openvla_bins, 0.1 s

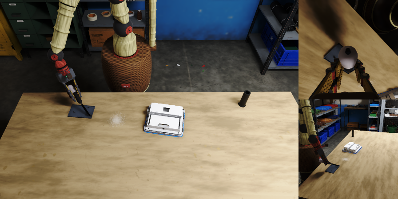R -446 -20 1418, 24 81 54, 73 -51 44, 29. Base. Camera 1893, 0 -66 -75

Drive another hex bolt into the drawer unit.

127 125 128 128 128 128 0 128 128 128
